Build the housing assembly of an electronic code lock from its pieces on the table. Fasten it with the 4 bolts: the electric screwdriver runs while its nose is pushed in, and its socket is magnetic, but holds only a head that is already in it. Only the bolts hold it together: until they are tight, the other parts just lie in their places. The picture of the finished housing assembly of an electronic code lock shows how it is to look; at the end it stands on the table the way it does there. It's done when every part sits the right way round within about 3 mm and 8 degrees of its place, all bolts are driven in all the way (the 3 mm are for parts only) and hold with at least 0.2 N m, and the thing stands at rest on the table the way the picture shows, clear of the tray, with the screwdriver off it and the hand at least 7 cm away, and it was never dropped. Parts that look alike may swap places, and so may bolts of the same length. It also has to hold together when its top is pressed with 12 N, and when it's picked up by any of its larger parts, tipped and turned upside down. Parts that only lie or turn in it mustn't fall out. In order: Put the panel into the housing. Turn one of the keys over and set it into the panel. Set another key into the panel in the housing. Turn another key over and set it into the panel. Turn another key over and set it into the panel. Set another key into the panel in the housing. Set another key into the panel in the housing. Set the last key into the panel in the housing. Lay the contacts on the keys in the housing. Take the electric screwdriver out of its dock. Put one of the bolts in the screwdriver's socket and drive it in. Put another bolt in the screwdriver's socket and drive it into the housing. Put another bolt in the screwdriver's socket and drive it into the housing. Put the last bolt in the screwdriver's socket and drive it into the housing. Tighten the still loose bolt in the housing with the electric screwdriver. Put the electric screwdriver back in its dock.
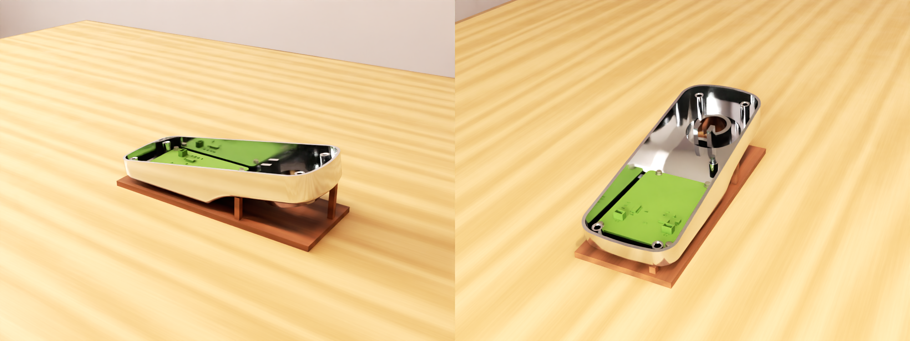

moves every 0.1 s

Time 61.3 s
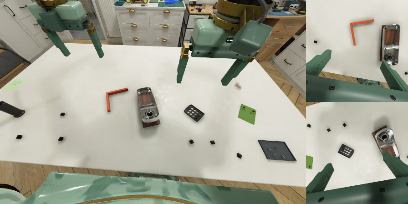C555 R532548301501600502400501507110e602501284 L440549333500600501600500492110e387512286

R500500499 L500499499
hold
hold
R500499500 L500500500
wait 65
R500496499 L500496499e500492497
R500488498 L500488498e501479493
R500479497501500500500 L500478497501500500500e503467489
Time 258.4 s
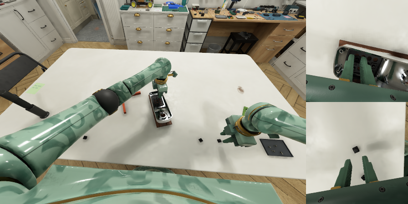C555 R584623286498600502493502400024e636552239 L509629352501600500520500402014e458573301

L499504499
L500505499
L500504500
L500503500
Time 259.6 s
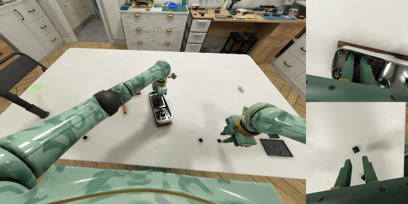C555 R584623286498600502493502400024e636552239 L509632352501600500521500402015e458573300

hold
hold
hold
hold
L500499499500499500515
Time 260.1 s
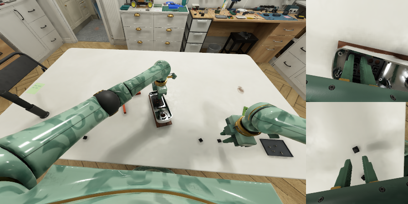C555 R584623286498600502493502400024e636552239 L509632352501600500521500402017e458573300

L500499499500499500506
hold
hold
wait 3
L500497500
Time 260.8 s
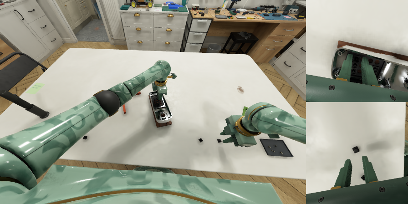C555 R584623286498600502493502400024e636552239 L509632352501600500521499402021e458573300

L500492499
L500488499
L500487500
L500491501
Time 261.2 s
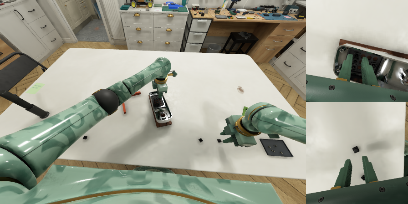C555 R584623286498600502493502400024e636552239 L509627352501600500521500402021e457573301

L500496500
hold
hold
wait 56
R500500500500500500496
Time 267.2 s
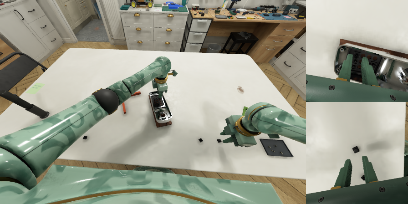C555 R584623286498600502493502400024e636552239 L509627352501600500521499402021e457572301

R502504500500498500500
R504509499500494500500
R505517499500488500500
R504522499500485500500
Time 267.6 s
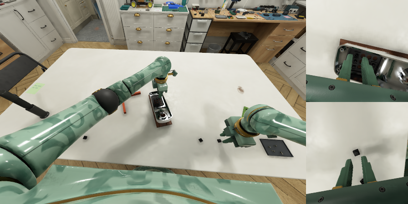C555 R586627286498600501502501400020e636553239 L509627352501600500521499402021e457572301

R502521499500487500500
R501517499500492500500
R500511499
R500506500500499500500
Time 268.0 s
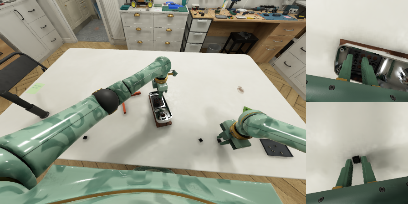C555 R586634286498600501515501401020e635556239 L509627352501600500521499402021e457572301

hold
R500500499
hold
hold
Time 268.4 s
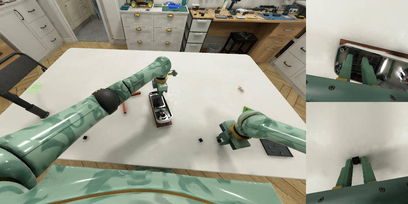C555 R586635286498600500515501401020e635557239 L509627352501600500521499402021e457572301

R500500500500500500488
hold
hold
hold
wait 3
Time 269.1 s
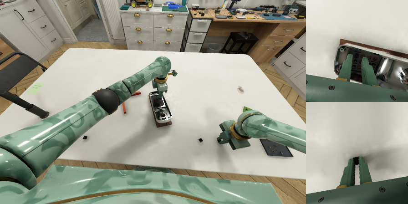C555 R586635286498600500515501401010e635557239 L509627352501600500521499402021e457572301

hold
hold
R500499500500500500497
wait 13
R500497499 L500496500500501500504
R500492499 L500490499
R498483500501500502500 L500482498500501494500
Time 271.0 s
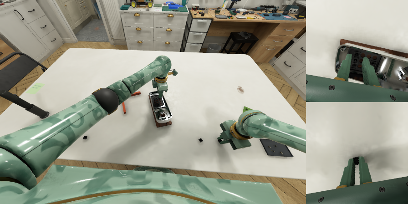C555 R586634286498600500515501401010e635556239 L509625352501600500521499402025e457572301

R495470502501501506500 L502473496499502484500
R489460506501502511500 L502469493499504476500
R480456512501503519500 L502470489499505472500
R472458517501503525500 L500473486499505471500
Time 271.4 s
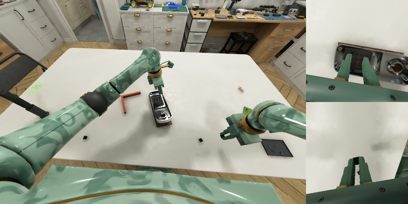C555 R582619289482598502512504401010e638547236 L511614350530595499515494401025e444577300

R465463521500504528500 L499475485500505471500
R460468523500504529500 L499477484500505471500e475528478
R459471524500504530500 L500479482500505471500
R461474524500503530500 L500480481501505471500
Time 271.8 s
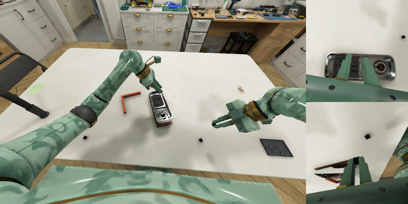C555 R566606297445584503504507400010e637548238 L511603343566575497505491400025e433588291

R461477525500503530500 L499480480502504471500
R460480525500504530500 L497480479502503471500
R459480525499503530500 L497480478502503471500e498527463
R459481525499503529500 L497480476502502470500
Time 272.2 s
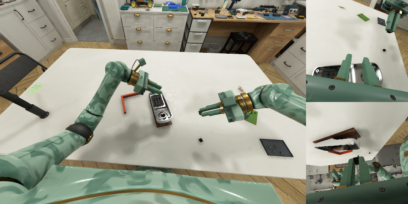C555 R549597307416554505498505400010e634558244 L510595334590544495497495400025e429599278

R458482525499502529500e480538520 L498481474503502470500
R457483524498502529500 L500482475503501472500
R455484523498502527500 L506484478502501475500
R459487520499502523500e465545516 L510488483501500481500
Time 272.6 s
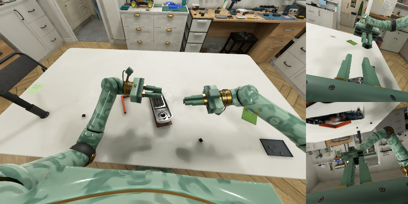C555 R531590317402518506494500400010e623575253 L510587325600507495495502400025e433608263

R468492515499501517500 L512494490501500490500
R478496510499501511500e475526507 L511498496
R485497506500501506500 L508500499
R490499502500500504500e487513500 L504500499
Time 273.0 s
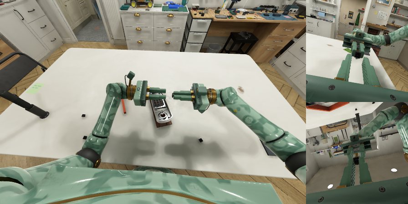C555 R521587321400500506494498400010e613586256 L514585322600498495495503400025e438609259

R495499501
R497500500e493507498
R499500500500501500500 L500500500
hold
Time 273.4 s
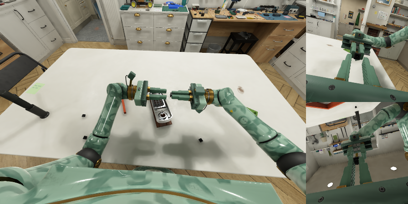C555 R519587322400498507493498400010e610589256 L515586322600498495495503400025e438609259

hold
hold
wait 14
L503500499500501500497
L508500498501502500500
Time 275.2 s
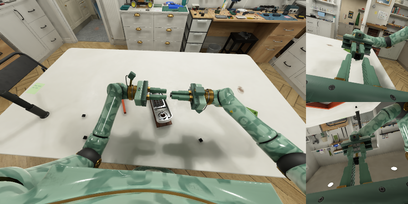C555 R519587322400498507493498400010e610589256 L515586322600498494494503400023e438609259

L511500498501503500500
L510500498
L506500498
L503500499
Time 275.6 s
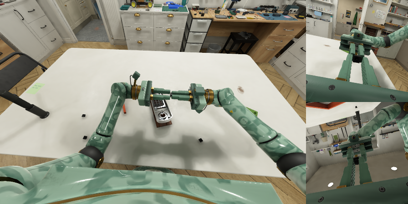C555 R519588322400498507493498400010e610589255 L519586321600498492492504400022e440609261

hold
hold
L500499499500500500490
hold
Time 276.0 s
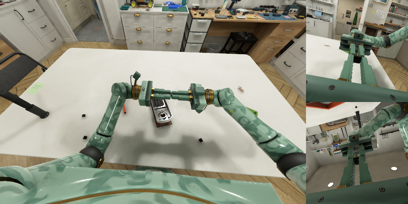C555 R519587322400498507493498400010e610589255 L519586322600498492492504400015e441609261

L500500499500500500495
hold
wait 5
R500499500500500500514
hold
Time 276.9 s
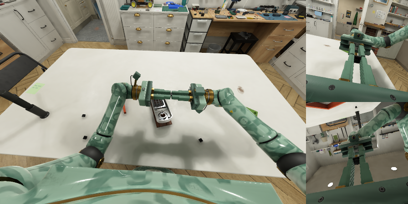C555 R519587322400498507493498400024e610589256 L519586321600498492492504400015e441609261

hold
hold
R502500499
R506500499
R511499498
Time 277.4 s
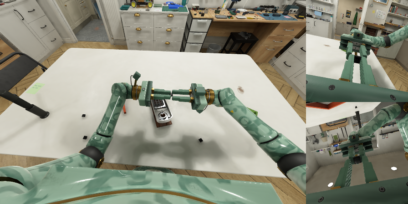C555 R520588322400498507493498400024e611589255 L519586321600498492492504400015e441609261

R513499498
R511500498
Re499503497
hold
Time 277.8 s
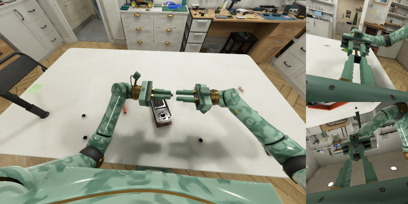C555 R525588321400498507493498400024e612588253 L519586321600498492492504400015e441609261

R500499500
hold
hold
hold
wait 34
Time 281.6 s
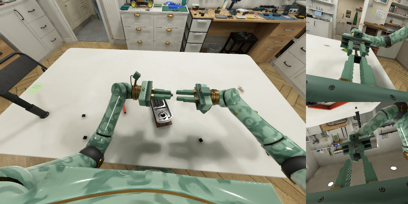C555 R525587321400498507493498400024e612589253 L519586321600498492492504400015e441609261

R501500498499500499500 L500500501500500501500
R505503493496500496500 L500501505500500505500e501497506
R510507487493500491500 L501503511499500510500
R516511480488501485500 L501505517498500518500
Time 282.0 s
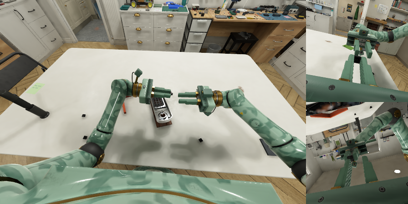C555 R528590318401507507492491401024e615586252 L520587325599508491491502400015e441608264

R520513476484502481500 L500508521498499524500
R520514476483504478500 L498510521498498527500
R519514478483505478500 L498513519497497528500
R519514479483506478500 L497517516498497528500e495477533
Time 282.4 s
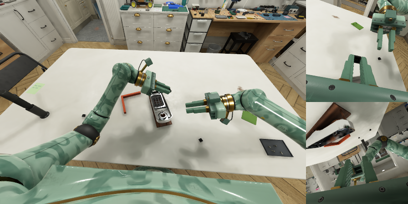C555 R536596308408539507480472406024e628570247 L519593333589545493495494400015e435599279

R519515480484507478500 L496519514498497527500
R518515481485508477500 L495520511498497527500
R518515482485509477500 L495520509499496528500
R518516482486511477500 L495521507499496528500
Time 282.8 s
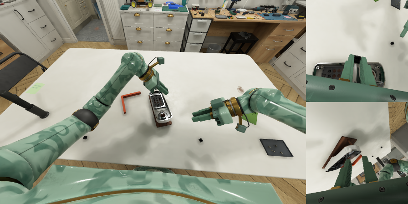C555 R545602300428569506458463417024e633559246 L517602338566575495503490401015e435589291

R519517482487512477500 L494521506500495527500e513479519
R518517483488513477500 L494521504500495527500
R517518483489514477500 L494521503501495527500
R517520483490514477500 L493522502501495527500
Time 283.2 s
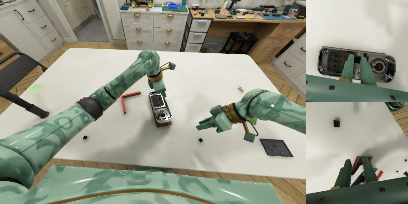C555 R552609293455589506432470434024e634556247 L515612340532595498513493401015e441581298

R518522483491515477500 L493523501501495526500
R517524484493516477500 L494526501502495524500
R515525486494515478500 L495527501502496519500
R512525489496513481500 L497525501
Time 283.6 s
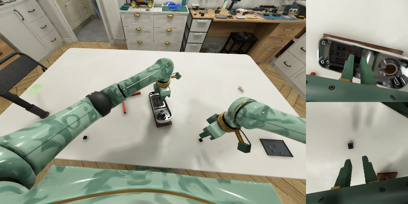C555 R559619287486599504413490452024e631560253 L512623340502600500521500402015e450576301

R508523493497511484500 L499520500
R504517496498507489500 L500514499500500500500
R502511498499504494500 L501508499
R501507499 L501504499
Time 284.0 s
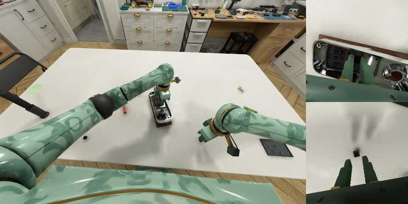C555 R561626286500600503408501461024e627565257 L512628340501600500521500402015e452577299

R500504499 L500502499
hold
hold
R500500500
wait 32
L500500500
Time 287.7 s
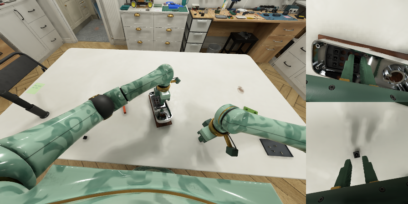C555 R561627286500600502408501461024e627565257 L512629340502600500521500402015e452578299

L500502500
L500504500
L500505499
L500504499
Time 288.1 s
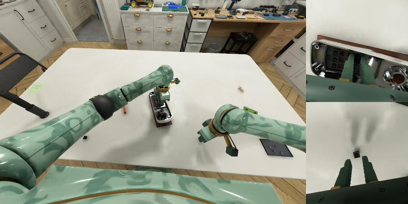C555 R561627286500600502408501461024e627565257 L512630340502600500521500402015e452578299

L500503500
L500502500
L500501500
L500501500
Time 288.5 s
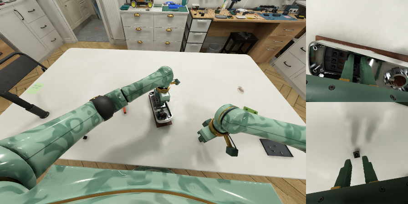C555 R561627286500600502408501461024e627565257 L512631340502600500521499402015e452579298

L500501500
hold
L499502500
hold
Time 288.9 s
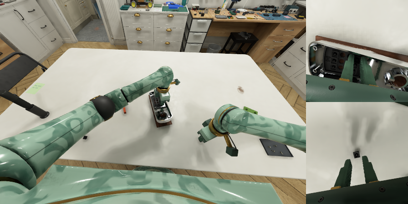C555 R561627286500600502408501461024e627565257 L512632340502600500521500402015e453579298

L500500500
hold
hold
hold
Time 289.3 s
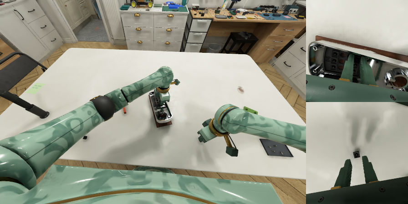C555 R561627286500600502408501461024e627565257 L512632340502600500521500402015e453579298

L500499499
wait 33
L500498499
L500497499
hold
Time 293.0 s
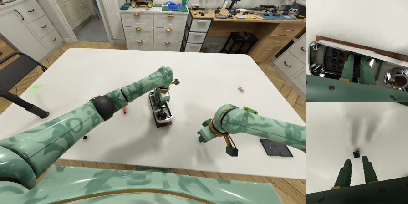C555 R561627286500600502408501461024e627565257 L512631340502600500521500402015e452579298

hold
L501500499
hold
L501501499
